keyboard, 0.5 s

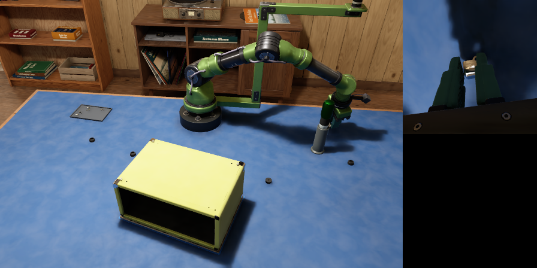R 498 782 1080, 11 94 32, 21 29 -93, 18. Camera 814, -1 61 79, 100 1 0

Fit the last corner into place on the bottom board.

> a11 r92 s9 e1 x2
